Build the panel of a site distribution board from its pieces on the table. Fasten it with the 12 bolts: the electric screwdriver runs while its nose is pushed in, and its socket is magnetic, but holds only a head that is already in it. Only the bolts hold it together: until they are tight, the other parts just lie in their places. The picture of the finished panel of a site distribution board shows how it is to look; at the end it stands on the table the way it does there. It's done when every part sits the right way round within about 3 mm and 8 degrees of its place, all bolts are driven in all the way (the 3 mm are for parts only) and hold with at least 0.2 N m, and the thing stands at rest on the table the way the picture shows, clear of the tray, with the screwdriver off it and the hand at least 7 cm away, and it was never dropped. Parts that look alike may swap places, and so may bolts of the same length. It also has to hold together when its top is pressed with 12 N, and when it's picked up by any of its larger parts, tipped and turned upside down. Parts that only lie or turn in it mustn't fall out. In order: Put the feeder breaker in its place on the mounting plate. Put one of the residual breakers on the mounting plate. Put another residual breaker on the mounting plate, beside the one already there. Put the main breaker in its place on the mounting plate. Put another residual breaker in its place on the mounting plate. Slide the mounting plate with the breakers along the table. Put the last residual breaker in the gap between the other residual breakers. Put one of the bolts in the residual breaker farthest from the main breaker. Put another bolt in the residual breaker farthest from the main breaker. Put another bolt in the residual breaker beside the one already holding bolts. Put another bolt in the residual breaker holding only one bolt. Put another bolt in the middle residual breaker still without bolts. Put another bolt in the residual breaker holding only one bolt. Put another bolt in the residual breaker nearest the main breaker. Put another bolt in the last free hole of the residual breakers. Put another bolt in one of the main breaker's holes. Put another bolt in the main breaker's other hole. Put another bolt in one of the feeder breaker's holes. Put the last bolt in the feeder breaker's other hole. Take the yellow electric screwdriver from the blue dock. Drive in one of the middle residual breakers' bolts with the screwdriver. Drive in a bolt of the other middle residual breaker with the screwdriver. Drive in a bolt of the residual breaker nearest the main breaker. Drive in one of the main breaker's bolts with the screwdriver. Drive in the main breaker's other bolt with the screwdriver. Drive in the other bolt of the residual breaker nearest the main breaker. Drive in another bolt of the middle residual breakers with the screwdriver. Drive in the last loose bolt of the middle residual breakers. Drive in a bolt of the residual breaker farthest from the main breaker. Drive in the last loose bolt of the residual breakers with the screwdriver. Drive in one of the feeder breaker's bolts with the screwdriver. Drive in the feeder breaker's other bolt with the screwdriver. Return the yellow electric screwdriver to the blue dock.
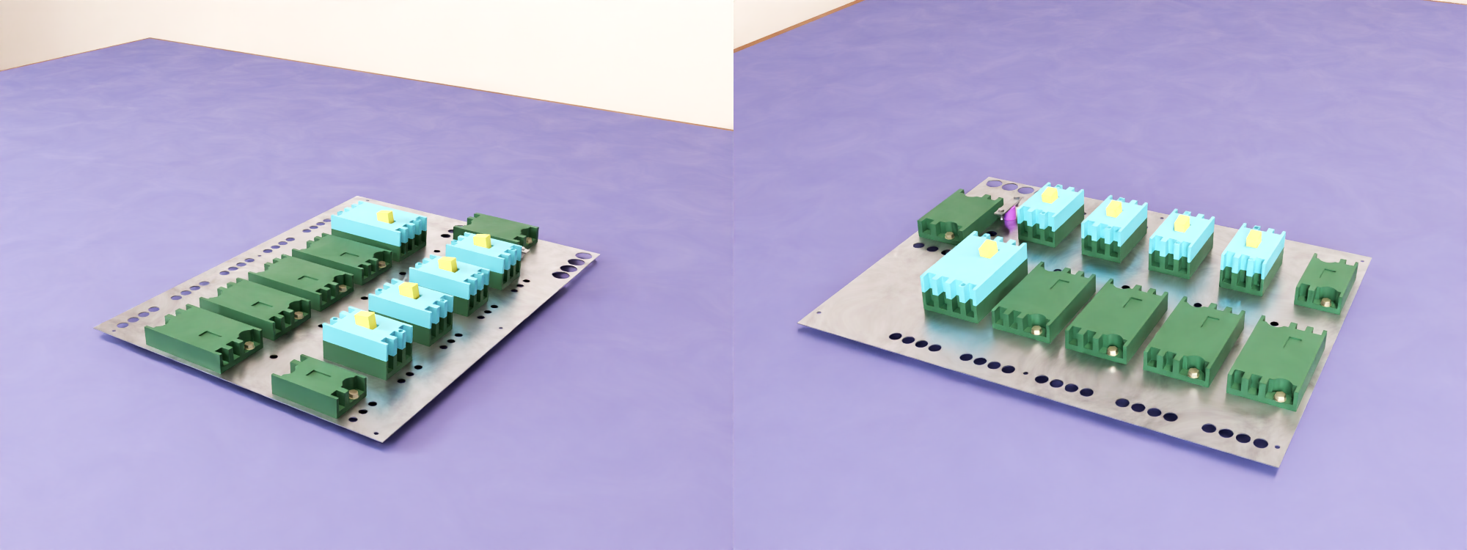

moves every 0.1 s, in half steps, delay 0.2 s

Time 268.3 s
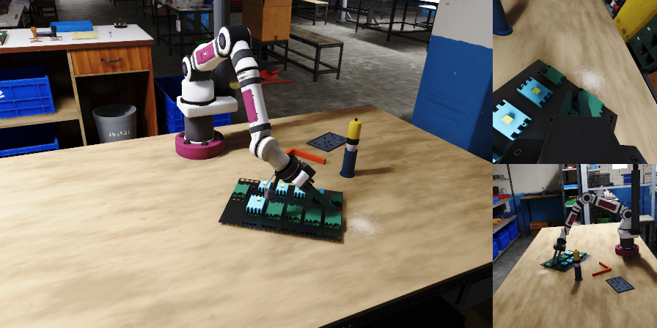C527 R557643475573569503526476406010

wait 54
R500498500
R500494500
R501484504
R501472515497496503500
R502462531494490506500
R503456554491480510500
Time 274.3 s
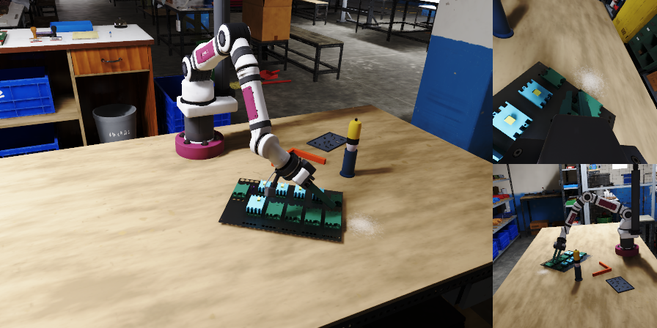C527 R557640476572569503527476407010

R502454575487472511500
R500456589485468511500
R499458596484464514500
R498458600482460515500
R497462598482456515500
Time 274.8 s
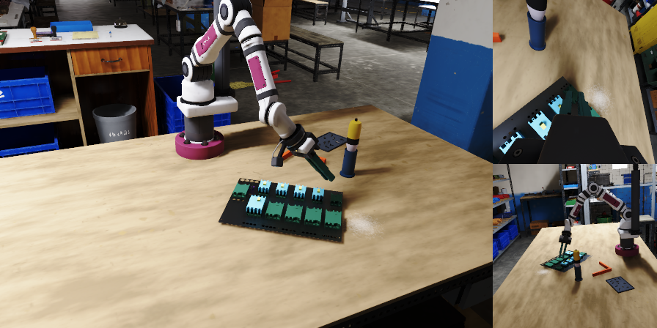C527 R557628496563577509551468420010

R497468598480452515500
R501476597480450515500
R507488597479446518500
R511496600479442518500
R509500601478440516500
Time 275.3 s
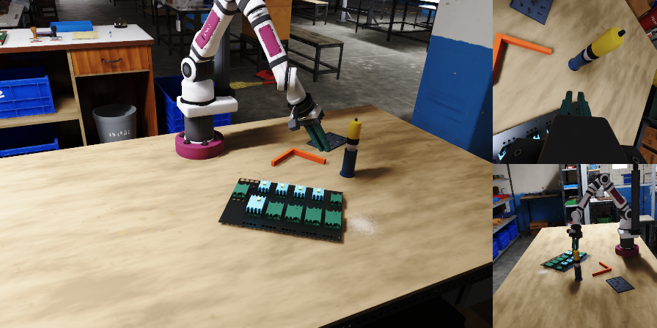C527 R557620522545588515583465457010

R505504597478438516500
R503508596478438516500
R505514595480438515500
R511524594482438515500
R518536591482438515500
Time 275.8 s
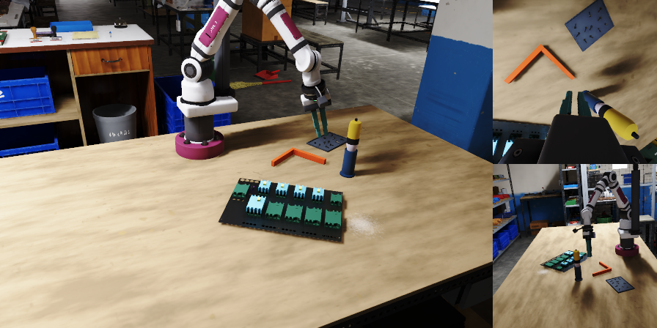C527 R558622547523596514596475516010

R523546587483440512500
R528554583485444511500
R529560581485446511500
R529560573487450511500
R524554559490460508500
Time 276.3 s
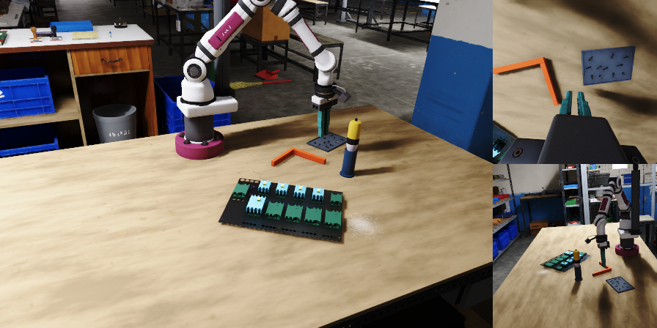C527 R565636571503600503572496569010

R519544544493472504500
R511528526499484503500
R506516511500492500500
hold
R501502502
